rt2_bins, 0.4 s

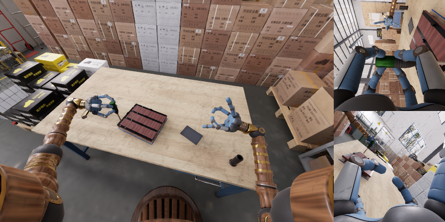R 567 -269 259, 34 92 19, 94 -34 0, 29, tips 0 -24 163, 146 0 157, 0 24 163, -146 0 157. L 664 369 222, -8 -100 0, -73 6 -68, 38, tips 0 31 176, 30 2 176, -1 -27 176, -28 -2 176. Base. Head 0 50. Camera 113 1 836, 64 0 -77, 0 -100 0

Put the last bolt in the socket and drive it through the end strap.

0 128 128 128 128 128 128 217 128 128 128 128 128 128 128 128 128 128 128 128 128 128 125 128 128 128 225 128 128 128 128 128 128 128 128 128 128 128 128 128 128 128 128 128
